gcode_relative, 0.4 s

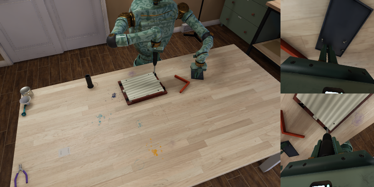R 442 -119 174, 0 0 -100, -50 -86 0, 33. L 571 185 15, 0 0 -100, 34 94 0, 6. Base. Camera 1466 -570 1030, -64 20 -74, 32 95 -1

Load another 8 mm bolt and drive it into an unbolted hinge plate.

T1 G91 G1 X0.3 Y-1.1 Z-1.5 A0.0 B0.0 C0.0 S0.0
T2 G91 G1 X-0.6 Y0.2 Z0.1 A0.0 B0.0 C0.0 S0.0
